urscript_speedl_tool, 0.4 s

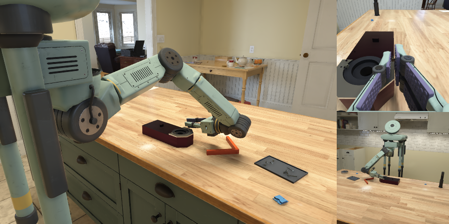R 92 384 973, -72 21 66, 68 0 74, 5. Base. Camera 1222, 0 32 95, 100 1 0

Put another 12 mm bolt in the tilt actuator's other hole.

speedl(in_tool([0.039, -0.011, -0.004, -0.12, -0.83, 0.06]), a=5)
rq_move(255)
set_base([0.000, 0.000, 0.000])
